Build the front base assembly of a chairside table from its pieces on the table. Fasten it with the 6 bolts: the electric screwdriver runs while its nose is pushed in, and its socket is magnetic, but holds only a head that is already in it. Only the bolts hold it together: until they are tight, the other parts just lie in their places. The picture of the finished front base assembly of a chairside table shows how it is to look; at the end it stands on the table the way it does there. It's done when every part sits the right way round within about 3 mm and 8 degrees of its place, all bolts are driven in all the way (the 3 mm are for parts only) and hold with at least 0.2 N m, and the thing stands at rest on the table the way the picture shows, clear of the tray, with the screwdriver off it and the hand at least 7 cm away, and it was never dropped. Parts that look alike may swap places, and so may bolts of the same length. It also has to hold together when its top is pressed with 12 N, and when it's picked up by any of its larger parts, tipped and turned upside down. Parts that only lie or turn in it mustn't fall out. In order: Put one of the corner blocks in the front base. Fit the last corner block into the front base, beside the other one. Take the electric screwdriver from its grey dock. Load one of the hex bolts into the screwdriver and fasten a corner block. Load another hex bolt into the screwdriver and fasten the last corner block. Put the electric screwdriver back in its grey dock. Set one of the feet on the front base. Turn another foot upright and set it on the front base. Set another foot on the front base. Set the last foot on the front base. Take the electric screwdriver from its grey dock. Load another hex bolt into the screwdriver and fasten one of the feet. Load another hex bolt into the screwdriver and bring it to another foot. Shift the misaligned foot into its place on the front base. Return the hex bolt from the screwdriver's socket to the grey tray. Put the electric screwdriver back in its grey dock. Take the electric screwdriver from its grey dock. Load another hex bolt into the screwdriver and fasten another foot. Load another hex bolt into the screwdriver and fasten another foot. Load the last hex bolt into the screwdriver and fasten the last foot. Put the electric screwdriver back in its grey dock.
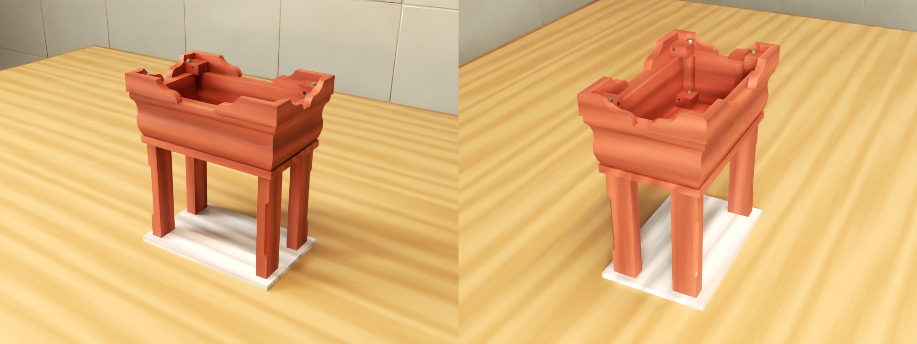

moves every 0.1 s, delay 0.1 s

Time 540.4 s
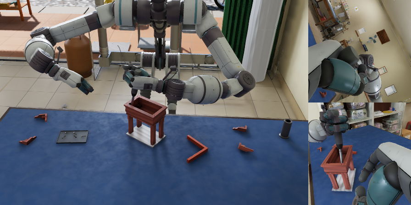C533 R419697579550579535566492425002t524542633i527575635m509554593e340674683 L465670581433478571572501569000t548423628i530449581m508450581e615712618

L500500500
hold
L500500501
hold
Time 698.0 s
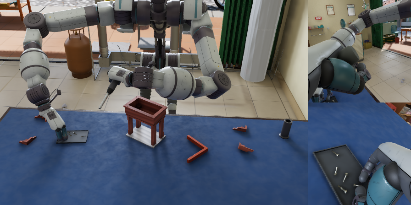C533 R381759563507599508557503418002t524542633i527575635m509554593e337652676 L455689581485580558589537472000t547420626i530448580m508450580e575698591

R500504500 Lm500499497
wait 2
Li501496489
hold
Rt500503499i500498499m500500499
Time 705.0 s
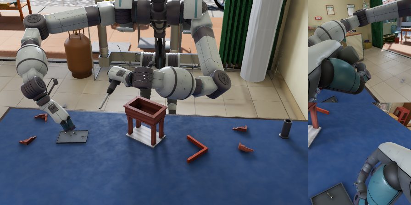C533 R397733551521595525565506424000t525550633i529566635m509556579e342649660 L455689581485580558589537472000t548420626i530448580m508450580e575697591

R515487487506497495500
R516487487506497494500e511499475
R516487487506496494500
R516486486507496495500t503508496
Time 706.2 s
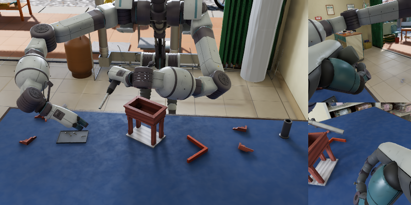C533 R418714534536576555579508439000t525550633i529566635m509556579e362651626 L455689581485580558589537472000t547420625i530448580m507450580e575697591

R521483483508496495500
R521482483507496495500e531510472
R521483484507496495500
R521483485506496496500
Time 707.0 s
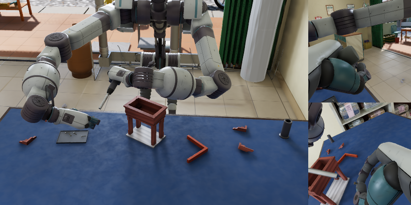C533 R433701523538562569585507447000t525550633i529566635m509556579e384654607 L455689581485580558589537472000t547420625i530448580m508450580e575697591

Lt497489492
Li501496489m500499497
hold
hold
hold
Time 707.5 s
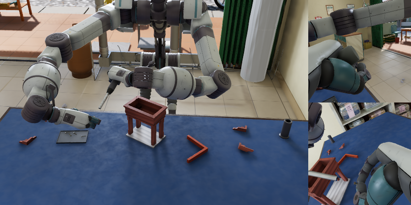C533 R433701523538562569585508447000t525550633i529566635m509556579e384654607 L455689581485580558589537472000t548420626i530448580m508450580e575697591

hold
hold
hold
hold
Li501496489m499499497
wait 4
Lm500499497
hold
Lm501498497
hold
Li502496489
Lt496489492m500499497
hold
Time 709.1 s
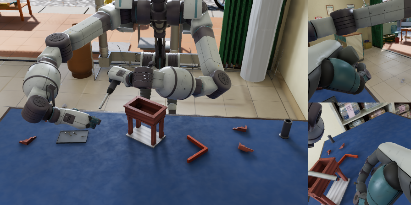C533 R433701523538562569585508447000t525550633i529566635m509556579e384654607 L455689581485580558589537472000t548420626i530448580m508450580e575697591

hold
Li501496489
hold
Rt503508496
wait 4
Lt496489491
Lm500499496
hold
Li500496489
hold
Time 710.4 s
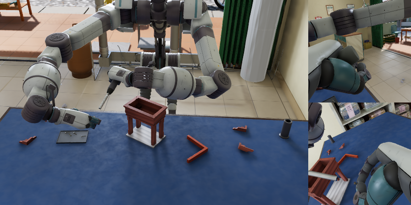C533 R433701523538562569585508447000t525550633i529566635m509556579e384654607 L455689581485580558589537472000t548420625i530448580m508450580e575697591

hold
hold
hold
Li501496489
Lm500498497
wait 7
Li502496489m500499497
hold
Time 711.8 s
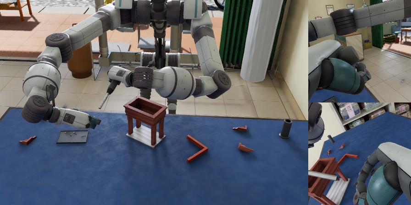C533 R433701523538562569585508447000t525550633i529566635m509556579e384654607 L455689581485580558589537472000t547420625i530448580m508450580e575697591

hold
hold
hold
Lt496489492
hold
Li501496489
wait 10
Li500495489
hold
hold
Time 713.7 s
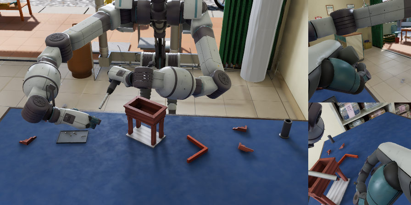C533 R433701523538562569585508447000t525550633i529566635m509556579e384654607 L455689581485580558589537472000t547420626i530448580m508450580e575697591

hold
Li501496489
Rt503508496
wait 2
Li501496489
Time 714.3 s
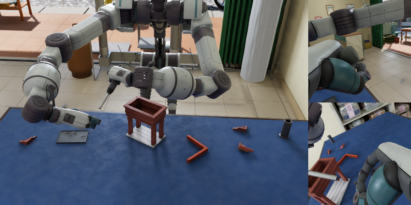C533 R433701523538562569585508447000t526550633i529566635m509556579e384654607 L455689581485580558589537472000t547420626i530448580m508450580e575697591

hold
Li502496489
hold
hold
hold
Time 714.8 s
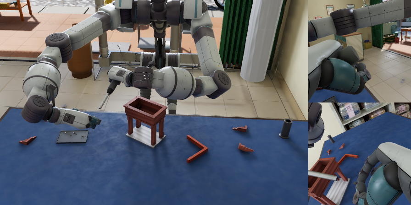C533 R433701523538562569585508447000t526550633i529566635m509556579e384654607 L455689581485580558589537472000t548420626i530448580m508450580e575697591

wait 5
Li501496489
hold
R500499500501499499500 L499504495497501498500
R500499499502499498500 L497511487495503496500
R500499499502499498500 L496515483495504495500
L496515483495504495500
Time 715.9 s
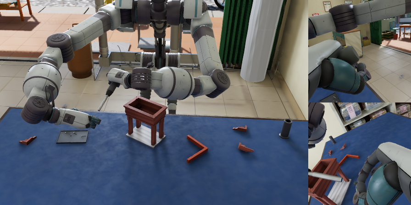C533 R433701523538560571585507448000t526550633i529566635m509556579e386655606 L454693577490583555589532468000t548420626i530448580m508450580e571695589

L498509489
R500499500 L500503496497501499500
hold
Lm500499498
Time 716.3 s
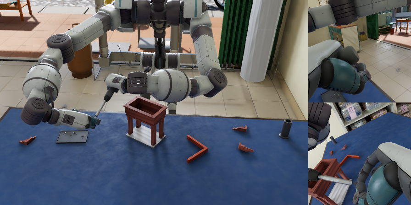C533 R433701523538559571585507448000t526550633i529566635m509556579e386655606 L454696574494585553589529465000t548420626i530448580m508450580e569693588

hold
hold
hold
Li500495489m500499497
L500499500
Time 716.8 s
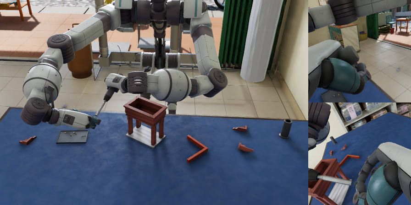C533 R433701523538559571585507448000t526550633i529566635m509556579e386655606 L454696574494585553589528465000t548420626i530448580m508450581e569693588

hold
hold
Li501496489
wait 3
Li501496489
hold
Li502496489
hold
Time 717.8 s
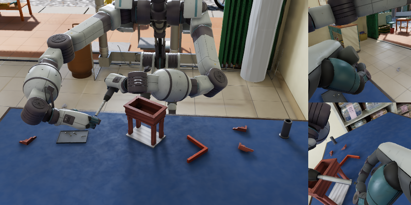C533 R433701523538559571585507448000t526550633i529566635m509556579e386655606 L454696574494585553589528465000t547420626i530448580m508450580e569693588

hold
hold
hold
hold
hold
hold
Li501495489
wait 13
Ri500492495
Lm500500496
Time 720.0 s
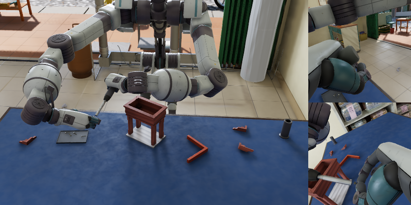C533 R433701523538559571585507448000t526550633i529566635m509556579e386655606 L454696574494585553589528465000t548420626i530448580m508450580e569693588

Rt502508496
Ri502493496
Lm500499497
hold
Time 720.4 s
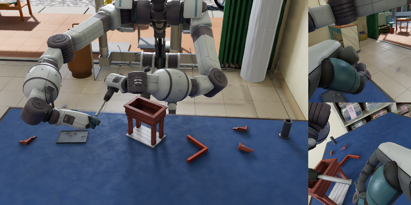C533 R433701523538559571585507448000t527550633i528566635m509556579e386655606 L454696574494585553589528465000t548420626i530448580m508450580e569693588

Ri501492495 Li501495489
hold
hold
hold
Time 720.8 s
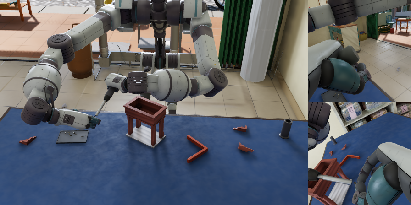C533 R433701523538559571585507448000t527550633i529566635m509556579e386655606 L454696574494585553589528465000t548420626i530448580m508450580e569693588

hold
hold
hold
Rt500508496 Lm500498497
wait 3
Lm500499498
hold
hold
Lm500499497
hold
hold
R501500501499499500500
R502500501497496499500
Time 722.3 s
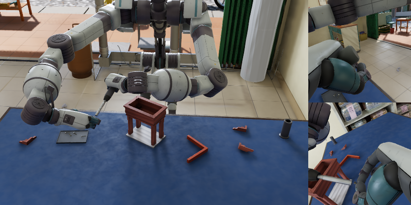C533 R433701523538560571586507449000t527550633i529566635m509556579e386655606 L454696574494585553589528465000t548420626i530448580m508450580e569693588

R503499502495495498500
R503499502497496498500
hold
R500500501
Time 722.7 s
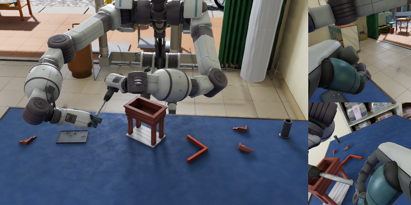C533 R434701524535562570588503453000t527550633i529566635m509556579e387656605 L454696574494585553589528465000t548420626i530448580m508450580e569693588

R500499502
hold
R501499502
R501500502
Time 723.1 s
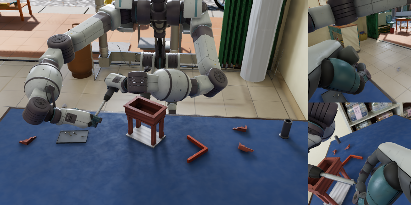C533 R434700524535562570588503453000t526550633i529566635m509556579e386656606 L454696574494585553589528465000t548420626i530448580m508450580e569693588

R501501502
R501502502t500508496
R501501502498500501500
R501499501494500503500
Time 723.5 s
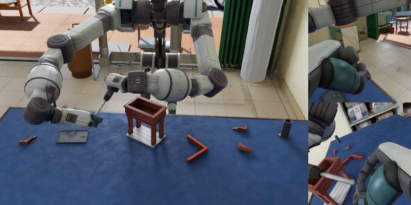C533 R434701525535562570588503453000t526550633i529566635m509556579e385656607 L454696574494585552589528465000t548420626i530448580m508450580e569693588

R500497501490500504500
R501496501489500505500
R500497501489500506500
R500497500489499506500
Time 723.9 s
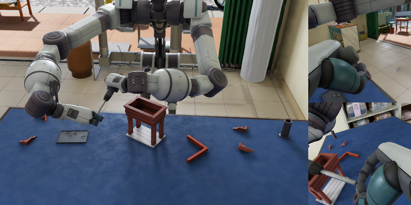C533 R434701524530574560588503453000t526550633i529566635m509556579e379652611 L454696574494585552589528465000t548420626i530448580m508450580e569693588

R500497500489499505500
R500496500490500504500
R500496501492500503500
R500497500494500502500
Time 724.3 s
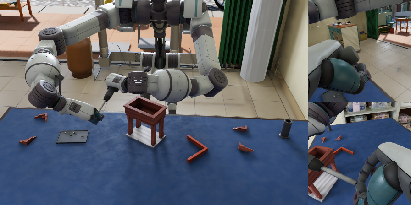C533 R434700524524583550588502453000t526550633i529566635m509556579e374649615 L454696574494585552589529465000t548420626i530448580m508450580e569693588

R500498500497500501500
R500499500499500501500
hold
hold
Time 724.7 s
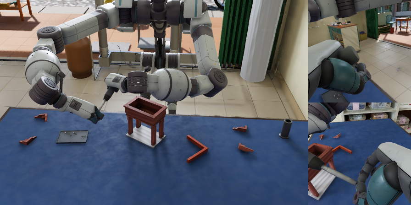C533 R434699524523585548589502454000t526550633i529566635m509556579e373649616 L454696574494585552589528465000t548420626i530448580m508450580e569693588

R500499500
hold
Lm500500497
hold
hold
hold
Lm500499497
hold
hold
hold
hold
hold
hold
hold
Lm500499498
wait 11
R500500500t500506496i501493495
Rt500503499i500497498
Rt500499500i500501500
hold
Ri500501500
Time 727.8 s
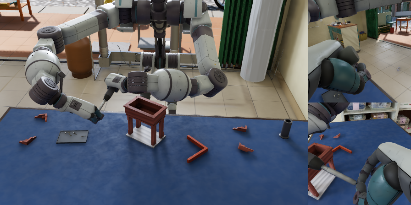C533 R434699524523585548589502454000t526550633i529567635m509556579e373649615 L454696574494585552589528465000t548420626i530448580m507450580e569693588

Rt500498500i500501500
Rt500497500i500503500
Rt500493500i500507500m500499503
Rt499494500i499506500m500499507
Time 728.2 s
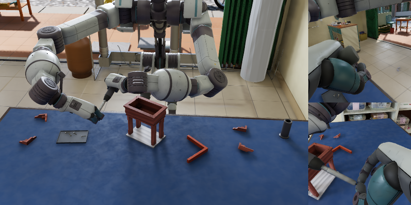C533 R434699524523585548589502454000t526547633i529569635m509555579e373649615 L454696574494585553589528465000t548420626i530448580m507450580e569693588

Rm500498509
Ri499502500m500499509
Rt499499500i499501500m500500506
Rm499501504
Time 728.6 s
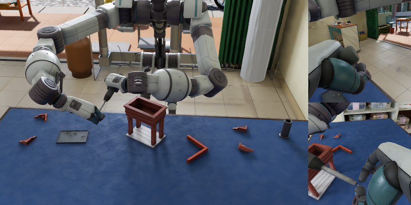C533 R434699524523585548589502454001t525542633i527575635m509553590e373649615 L454696574494585553589528465000t548420626i530448580m507450580e569693588

R499497498 Li502496489
R497494495
R496491492m500500501
R496490491 L500498500
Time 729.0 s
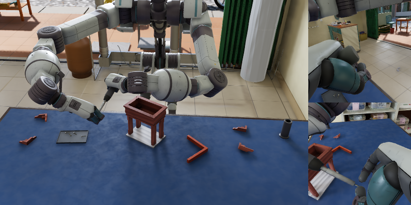C533 R433698522523585547589502454002t524542633i527575635m508554592e374648614 L454696574494585553589528465000t548420626i530448580m508450581e569693588

R497492494 L504492504502496500500
L509483508506492500500
R499500510e491497507 L514477510512486500500i501495489m501499497e532508508
R499500523500499499500 L516473511517481500500
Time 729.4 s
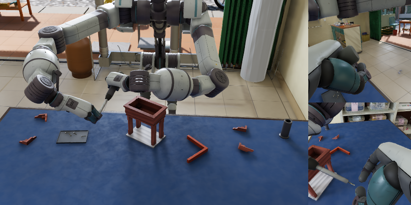C533 R432696520523585548588502453002t524541633i527575635m508554593e375647614 L456692576490581557592530473000t548420626i530448580m508450581e576695590

R497500535501499498500 L517474510521478501500
R497499543502499497500e468502532 L515475510523479502500m500499497
R495501549502498496500 L513478508525480502500
R495501552503498495500e467503539 L513479508526481503500
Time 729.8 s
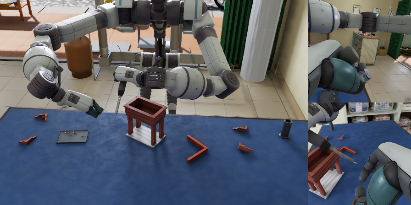C533 R431695535524584549589501455002t524541633i527575635m508554593e362647626 L461681581471562573594533510000t548420626i530448580m508450580e591702598

R495503551503498495500 L512481508526483504500
R497502547503498496500 L512481508526484505500
R498503542503499496500e479502531 L511481509527486506500m499499497e529519528
R498502536502499497500 L512481509528487507500
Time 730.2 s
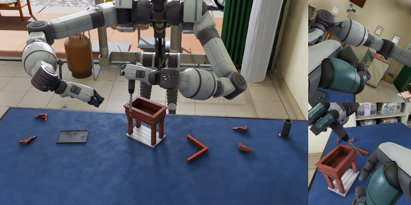C533 R430696555527581552591497458002t524541633i527575635m508554593e352649641 L465671584449531581586526544000t548420626i530448580m508450580e604710609

R498500529501499498500 L512480511528488507500
R498500523 L513479512528490508500
R499500514501500499500 L513477513525492509500i501495489
R499501506501500499500 L513479513522494508500
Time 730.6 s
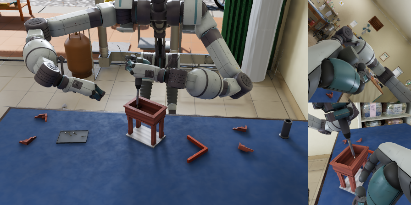C533 R429697566528580553591496458002t524541633i527575635m508554593e347649649 L469661589436493576575513565000t548420626i530448580m507450580e614717621

L510489510514496505500
L506503505506498502500e508505513
L502508502
R500500500 Lm501499497
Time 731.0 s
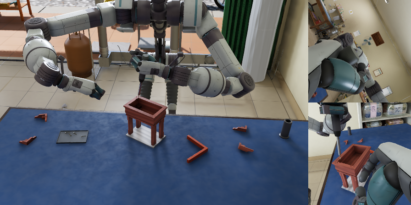C533 R429697567529580553591495458002t524541633i527575635m508554593e347649649 L473657592432476570571505570000t548420626i530448580m507450580e618719627

hold
hold
Lm500498498
hold
